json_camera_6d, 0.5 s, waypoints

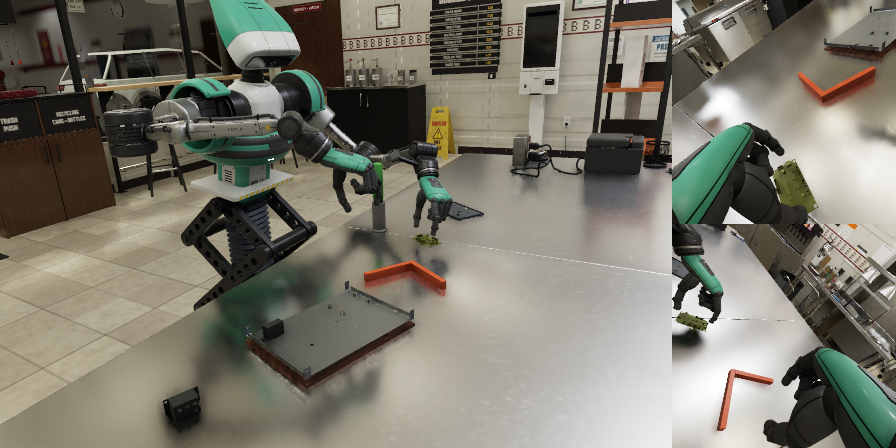R 56 -45 1023, 23 92 32, 97 -23 -3, 30, tips 16 15 125, 15 77 125, 6 44 74, -10 40 66, -22 39 59. L 240 8 1296, -17 96 20, -39 -26 89, 45, tips 15 -6 125, 15 -88 125, 6 -44 74, -10 -40 66, -21 -39 59. Base. Camera 484, -6 -94 -32
{"right": {"position": [0.056, -0.045, 1.023], "rotation": [-0.042, -0.320, 0.946, 0.973, -0.229, -0.034], "gripper": 0.030, "thumb": [0.016, 0.015, 0.125], "index": [0.015, 0.077, 0.125], "middle": [0.006, 0.044, 0.074], "ring": [-0.010, 0.040, 0.066], "little": [-0.022, 0.039, 0.059]}, "left": {"position": [0.240, 0.008, 1.296], "rotation": [-0.906, -0.070, -0.418, -0.389, -0.255, 0.885], "gripper": 0.045, "thumb": [0.015, -0.006, 0.125], "index": [0.015, -0.088, 0.125], "middle": [0.006, -0.044, 0.074], "ring": [-0.010, -0.040, 0.066], "little": [-0.021, -0.039, 0.059]}, "base": [0.000, 0.000, 0.000]}

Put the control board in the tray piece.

{"right": {"position": [0.056, -0.045, 1.023], "rotation": [-0.042, -0.320, 0.946, 0.973, -0.229, -0.034], "gripper": 0.030, "thumb": [0.016, 0.015, 0.125], "index": [0.015, 0.077, 0.125], "middle": [0.006, 0.044, 0.074], "ring": [-0.010, 0.040, 0.066], "little": [-0.022, 0.039, 0.059]}, "left": {"position": [0.242, 0.014, 1.299], "rotation": [-0.914, -0.076, -0.399, -0.368, -0.260, 0.893], "gripper": 0.057, "thumb": [0.015, 0.003, 0.125], "index": [0.015, -0.096, 0.125], "middle": [0.006, -0.044, 0.074], "ring": [-0.010, -0.040, 0.066], "little": [-0.021, -0.039, 0.059]}, "base": [0.000, 0.000, 0.000]}
